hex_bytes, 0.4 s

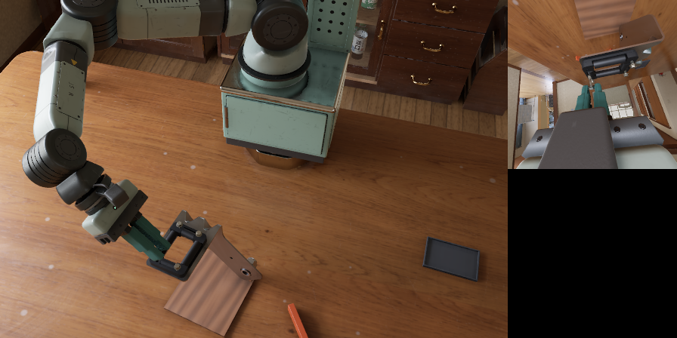R -157 764 465, 65 70 -29, 43 -3 90, 11. Camera 1002, 1 77 64, 100 -1 0

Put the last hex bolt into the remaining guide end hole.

8107E583A800800800FFF
